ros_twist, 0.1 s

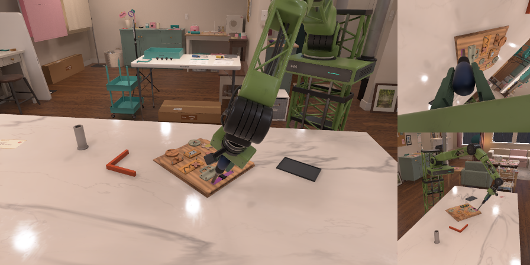R 976 152 153, -25 -48 -84, 23 -87 43, 34. Base. Camera 1478 572 593, -62 -64 -45, -72 69 0

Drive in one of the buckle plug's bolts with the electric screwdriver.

twist: {linear: {x: 0.000, y: -0.004, z: -0.009}, angular: {x: 0.00, y: 0.00, z: 0.00}}
gripper: {position: 0.026}
cmd_vel: {linear: {x: 0.000, y: 0.000}, angular: {z: 0.00}}
